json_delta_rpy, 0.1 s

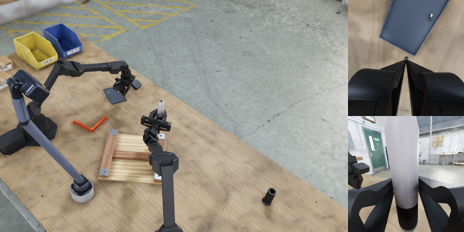R 509 3 191, 89 45 1, 45 -89 1, 32. L 557 333 64, 0 0 -100, 99 10 0, 2. Camera -453 -778 1339, 59 43 -69, 66 -74 10

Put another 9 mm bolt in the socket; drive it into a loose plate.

{"right": {"position": {"x": 0.0, "y": 0.2, "z": -0.5}, "rotation": {"roll": -0.1, "pitch": 0.1, "yaw": 0.1}, "grip": 0.32}, "left": {"position": {"x": -7.0, "y": -13.3, "z": 1.3}, "rotation": {"roll": -0.1, "pitch": 0.1, "yaw": 8.3}, "grip": 0.00}}
